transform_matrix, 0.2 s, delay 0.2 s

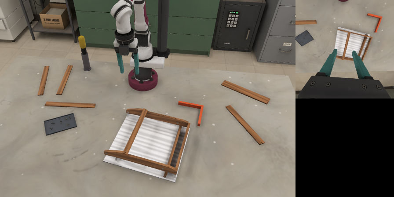R 359 3 357, -1 6 -100, 6 100 6, 50. Camera 1176 185 997, -72 -10 -69, -13 99 0
matrix: -0.998 0.061 -0.011 0.359 0.060 0.996 0.060 0.003 0.015 0.059 -0.998 0.357; gripper: 0.050

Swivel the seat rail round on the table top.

matrix: -0.936 0.351 -0.027 0.364 0.330 0.903 0.276 0.074 0.121 0.249 -0.961 0.285; gripper: 0.032
